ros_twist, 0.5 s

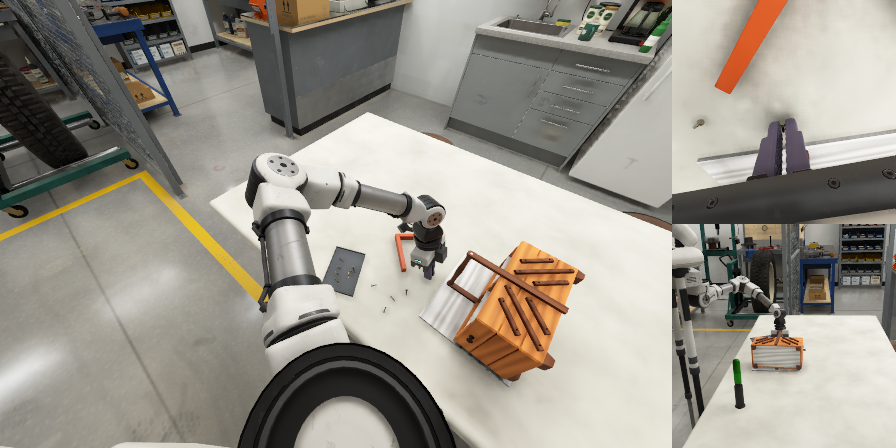R 646 -226 18, -17 -26 -95, 83 -56 0, 6. Base. Head 5 49. Camera 248 7 668, 65 6 -76, 9 -100 0

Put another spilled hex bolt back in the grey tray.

twist: {linear: {x: 0.011, y: 0.043, z: 0.068}, angular: {x: 0.00, y: 0.00, z: 0.02}}
gripper: {position: 0.006}
cmd_vel: {linear: {x: 0.000, y: 0.000}, angular: {z: 0.000}}
head: {pan: 0.00, tilt: 0.00}
